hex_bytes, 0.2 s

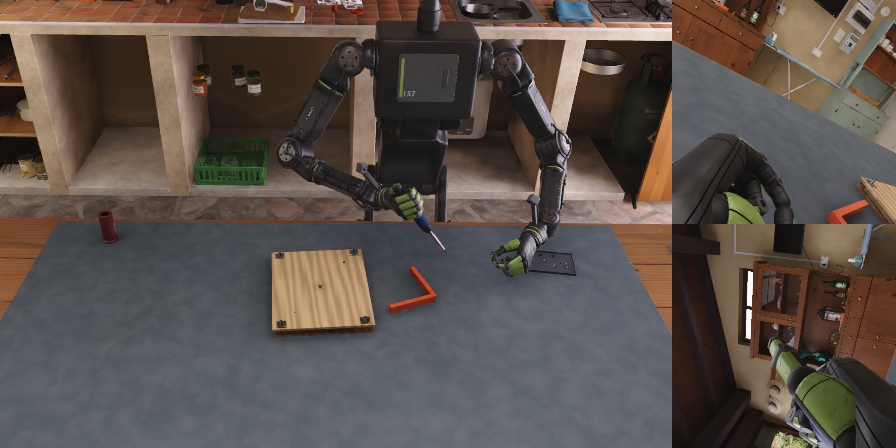R 231 904 1458, 79 -56 -25, -29 1 -96, 0, tips 65 95 80, 22 45 71, 5 44 73, -11 41 73, -29 45 71. L 420 1126 1438, -93 32 -16, -14 9 99, 0, tips 18 -40 106, 19 -52 108, 6 -43 71, -9 -40 63, -21 -39 57. Base. Camera 1201, 1 57 82, 100 -1 0

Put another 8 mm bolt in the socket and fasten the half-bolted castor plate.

8E27E671073A6C476DFFF800800800800800800800800800800800800800800800800800800800800800FFF800800800800800800800800800800800800800800800800800800
